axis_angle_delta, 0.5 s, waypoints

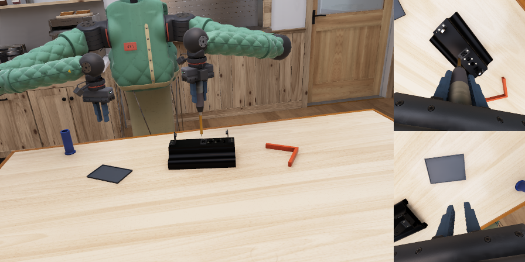R 677 -142 202, 0 0 -100, -42 -91 0, 20. L 742 230 261, 0 -2 -100, -43 90 -1, 31. Base. Camera 1909 113 635, -92 8 -39, 12 99 -8

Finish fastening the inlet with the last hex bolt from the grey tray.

right rotation: 0.40 0.24 -0.89 0.3
left position: 0.0 0.4 -1.6; rotation: 0.75 0.65 -0.13 0.2; gripper: 2.1
base: 0.0 -0.1 0.0
